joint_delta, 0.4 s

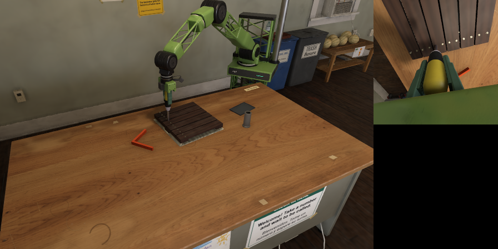R joints 11 53 64 0 63 21, 1051 -186 166, 0 -1 -100, 51 86 -1, 33. Torso joints 569. Base. Camera 2145 479 876, -74 -37 -56, -44 90 -1

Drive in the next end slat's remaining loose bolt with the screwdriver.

R501503501503498499467
